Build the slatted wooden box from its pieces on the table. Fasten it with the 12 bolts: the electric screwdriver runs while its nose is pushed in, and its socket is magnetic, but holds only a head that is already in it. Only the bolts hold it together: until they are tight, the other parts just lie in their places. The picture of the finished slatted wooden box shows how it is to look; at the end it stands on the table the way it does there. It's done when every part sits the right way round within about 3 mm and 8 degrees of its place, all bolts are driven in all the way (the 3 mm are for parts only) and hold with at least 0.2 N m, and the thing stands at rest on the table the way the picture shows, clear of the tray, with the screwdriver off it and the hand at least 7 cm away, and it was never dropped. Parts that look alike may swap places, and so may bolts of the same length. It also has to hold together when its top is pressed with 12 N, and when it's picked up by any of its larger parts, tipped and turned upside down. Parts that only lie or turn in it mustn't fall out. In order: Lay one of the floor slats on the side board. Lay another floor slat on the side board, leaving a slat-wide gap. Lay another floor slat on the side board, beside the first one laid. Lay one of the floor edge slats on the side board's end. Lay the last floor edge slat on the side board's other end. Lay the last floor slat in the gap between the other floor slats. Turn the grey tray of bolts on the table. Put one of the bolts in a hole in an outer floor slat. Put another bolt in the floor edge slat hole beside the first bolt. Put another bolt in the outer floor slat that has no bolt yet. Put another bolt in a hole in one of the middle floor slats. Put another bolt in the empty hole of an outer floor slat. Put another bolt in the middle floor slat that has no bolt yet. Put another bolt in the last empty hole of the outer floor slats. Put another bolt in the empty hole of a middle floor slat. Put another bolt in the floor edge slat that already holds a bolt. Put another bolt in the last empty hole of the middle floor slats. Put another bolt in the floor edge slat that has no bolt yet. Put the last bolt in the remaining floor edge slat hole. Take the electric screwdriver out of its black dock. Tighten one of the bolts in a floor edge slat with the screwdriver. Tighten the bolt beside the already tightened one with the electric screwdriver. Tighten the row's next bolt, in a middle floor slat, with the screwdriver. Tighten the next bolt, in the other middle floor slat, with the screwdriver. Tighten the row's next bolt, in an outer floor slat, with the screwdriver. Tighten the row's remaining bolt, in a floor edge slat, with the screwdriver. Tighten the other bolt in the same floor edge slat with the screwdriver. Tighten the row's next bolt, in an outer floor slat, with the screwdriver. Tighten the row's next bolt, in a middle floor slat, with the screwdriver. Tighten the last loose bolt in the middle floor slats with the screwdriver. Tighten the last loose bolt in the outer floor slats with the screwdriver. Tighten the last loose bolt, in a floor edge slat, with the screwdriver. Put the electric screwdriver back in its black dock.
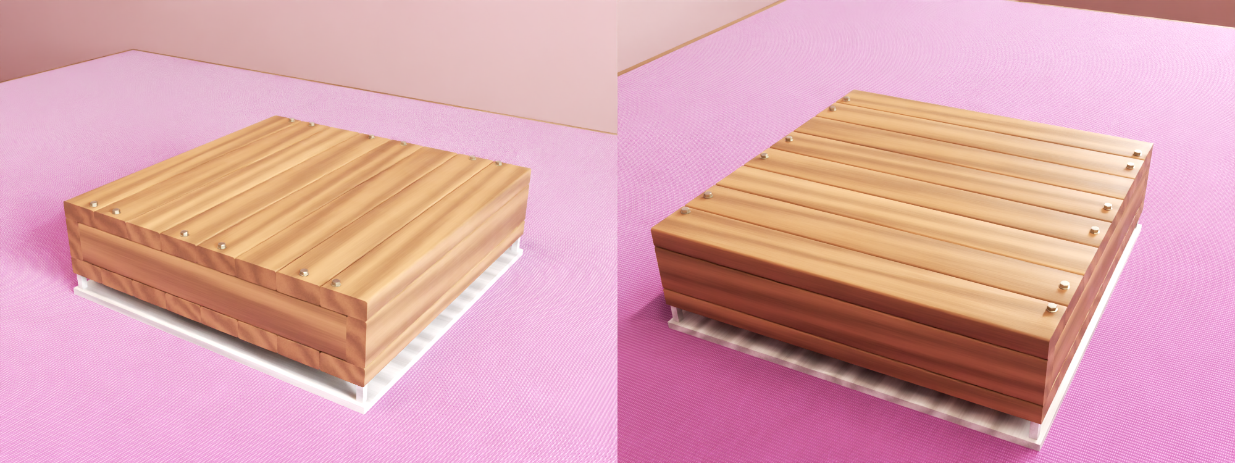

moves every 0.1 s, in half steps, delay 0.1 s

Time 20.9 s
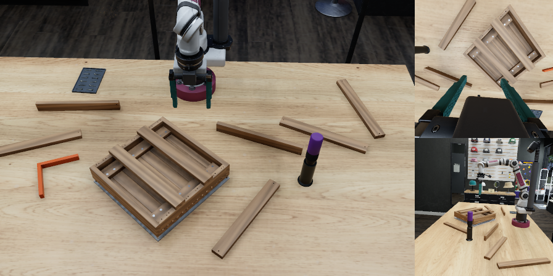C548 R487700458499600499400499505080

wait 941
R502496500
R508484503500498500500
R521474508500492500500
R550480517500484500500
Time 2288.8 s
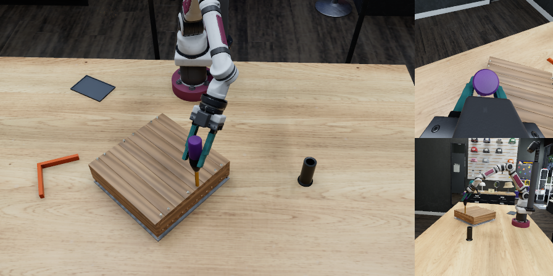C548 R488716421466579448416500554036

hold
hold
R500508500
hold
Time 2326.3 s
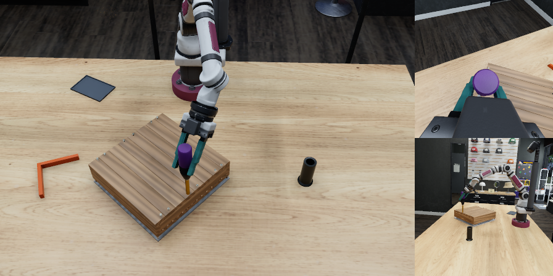C548 R481716414466578448416499554036

hold
R500510500
hold
hold
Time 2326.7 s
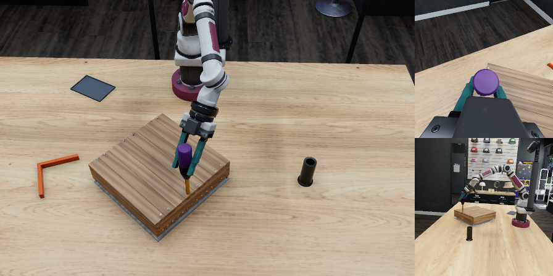C548 R481716414466578448416499554036

hold
hold
hold
hold
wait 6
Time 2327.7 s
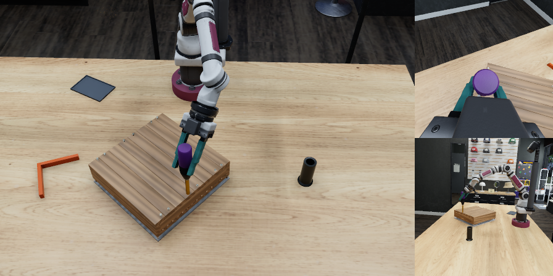C548 R481716414466578448416499554036

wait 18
R500508498
R500494498
R495480495
R476476477
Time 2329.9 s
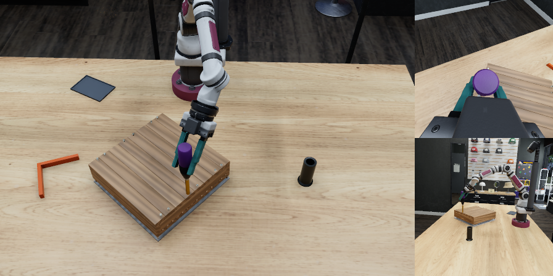C548 R481715414466579448416499554036

R457470456
R450480449
R450488449
R462498461
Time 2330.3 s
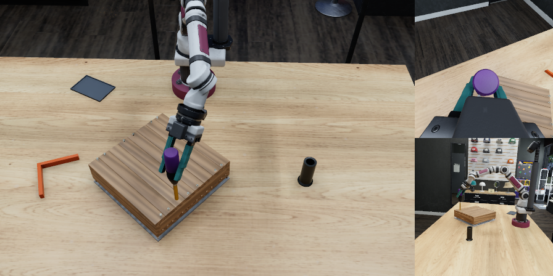C548 R472711405466579449416500555036

R478504476
R490502488
hold
hold
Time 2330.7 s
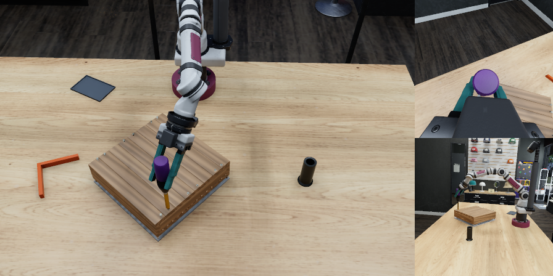C548 R468712401466578448416500554036

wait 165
R500500500
R502504500
hold
hold
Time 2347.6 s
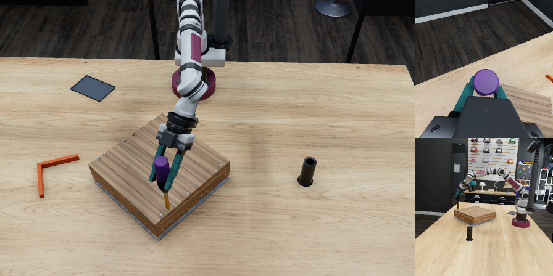C548 R468712401466578448416500554036

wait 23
R500500500
hold
R500502500
R502502500
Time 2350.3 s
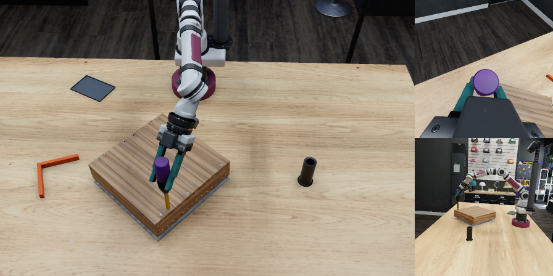C548 R468713401466578448416500554036

hold
hold
R500500500
hold
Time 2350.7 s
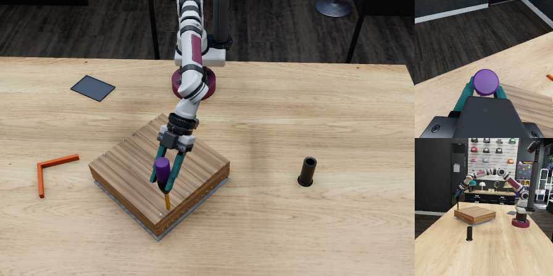C548 R468713401466578448416500554036

hold
hold
hold
hold
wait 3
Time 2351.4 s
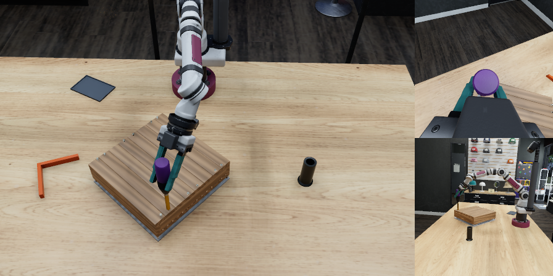C548 R468713401466578448416499554036

hold
hold
hold
hold
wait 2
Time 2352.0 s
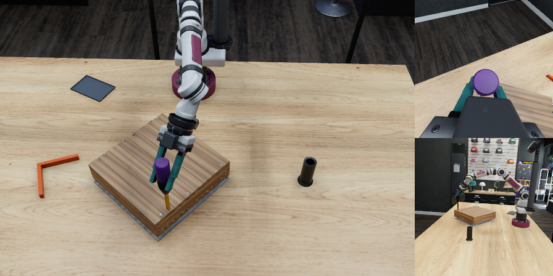C548 R468713401466578448416499554036

hold
hold
hold
hold
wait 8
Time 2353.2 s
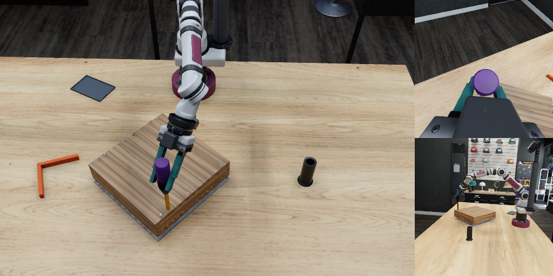C548 R468713401466578448416499554036

hold
hold
hold
hold
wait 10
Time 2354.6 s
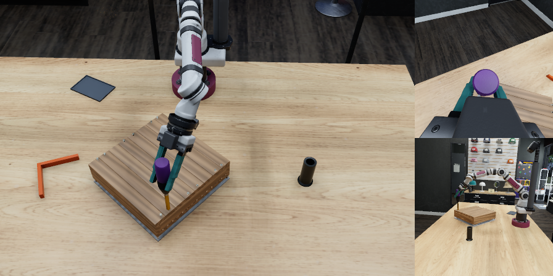C548 R468713401466578448416499554036

hold
hold
hold
hold
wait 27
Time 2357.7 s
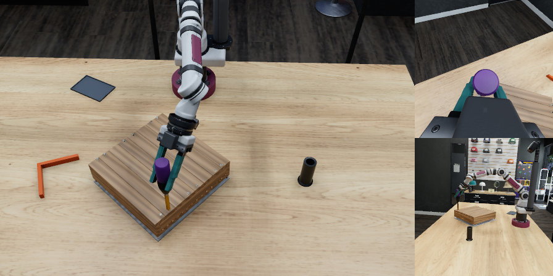C548 R468713401466578448416499554036

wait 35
R500500502
R500502502
hold
R500502500
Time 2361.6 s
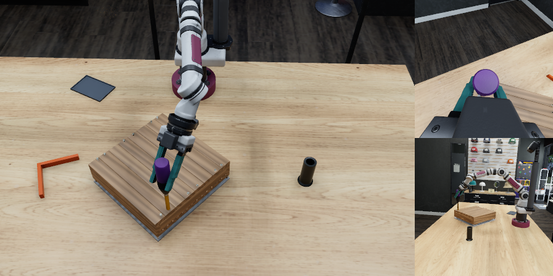C548 R468714401466578448416500554036

R500504500
R500506500
hold
R502508500
hold
R500508500
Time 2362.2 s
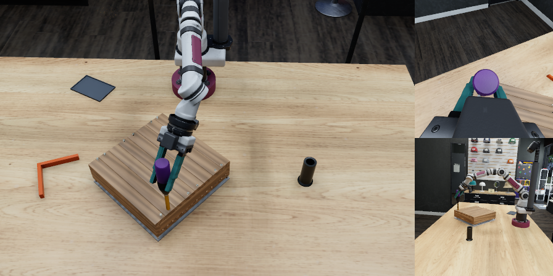C548 R468714401465578448416499554036

hold
hold
hold
hold
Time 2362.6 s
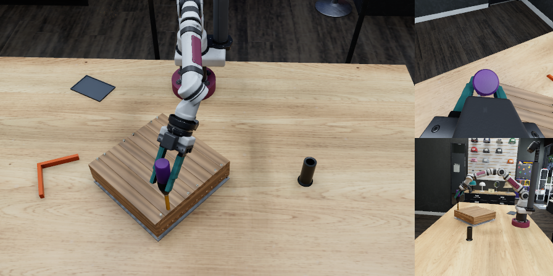C548 R468714401466578448416499554036

R500508500
hold
hold
hold
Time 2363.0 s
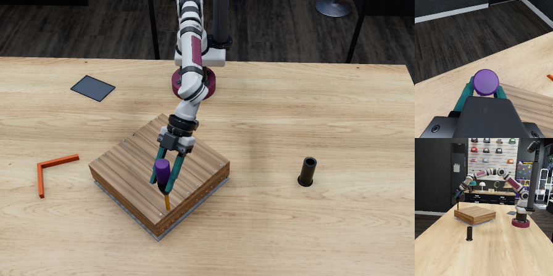C548 R468715401466578448416499554036

hold
R500508500
hold
hold
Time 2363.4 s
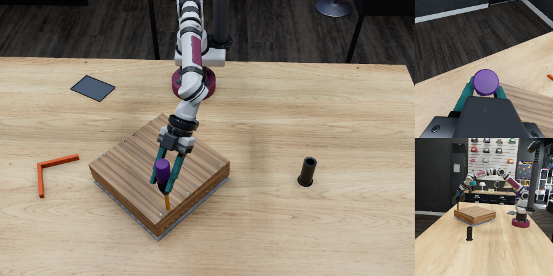C548 R468715401466578448416499554036

hold
R500508500
hold
hold
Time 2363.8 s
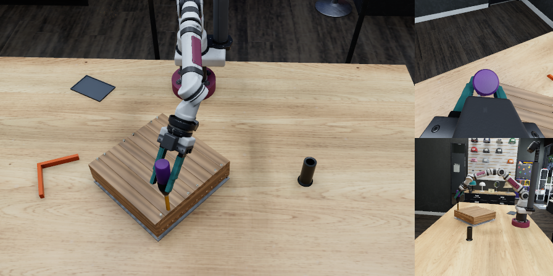C548 R468715401466578448416499554036

R500508500
hold
hold
hold
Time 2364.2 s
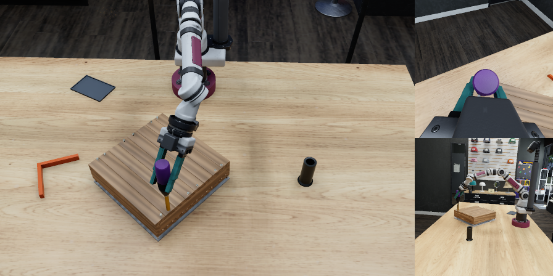C548 R468715401466578448416499554036

R502508500
hold
R500508500
hold
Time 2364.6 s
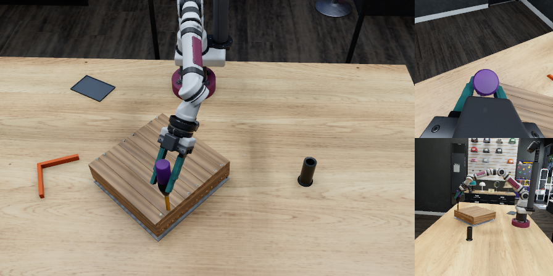C548 R468715401465578448416499554036

R500508500
hold
hold
R500508500
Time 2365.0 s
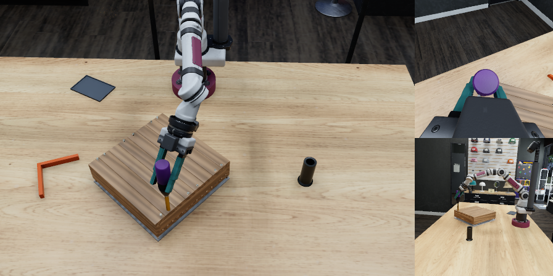C548 R468716401466578448416499554036

hold
R500508500
R500508500
hold
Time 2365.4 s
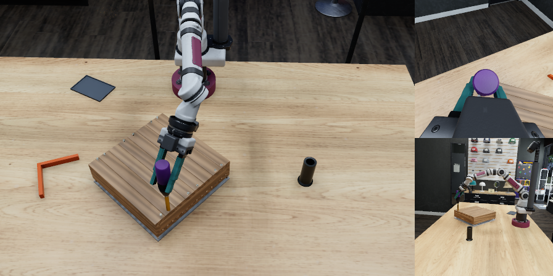C548 R468716401466578448416499554036

R500508500
hold
R500508500
hold
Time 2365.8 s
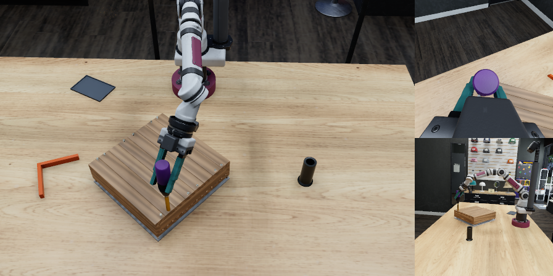C548 R468716401466578448416499554036

R500510500
hold
hold
hold
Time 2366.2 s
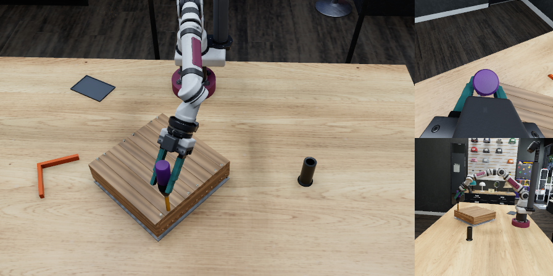C548 R468716401466578448416499554036

hold
R500508500
R500510500
hold
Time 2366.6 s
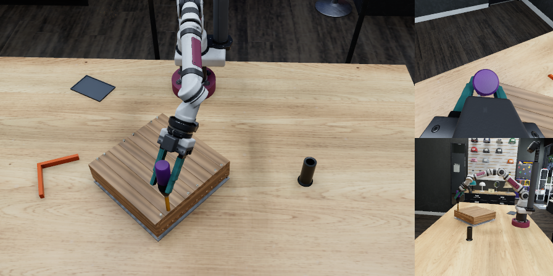C548 R468716401466578448416499554036

hold
R500510500
hold
hold
hold
